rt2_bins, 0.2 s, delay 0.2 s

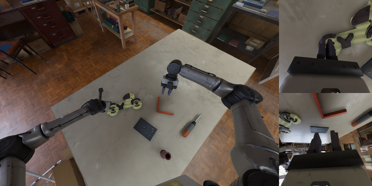R 465 -271 179, -38 23 -90, -50 -87 -1, 30. L 536 142 72, 42 -20 -89, -41 -91 1, 6. Base. Head -16 62. Camera 222 -18 733, 45 -13 -88, -27 -96 0

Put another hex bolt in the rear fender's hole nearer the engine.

0 122 138 122 132 117 141 175 128 129 121 128 128 128 255 128 128 128 128 128
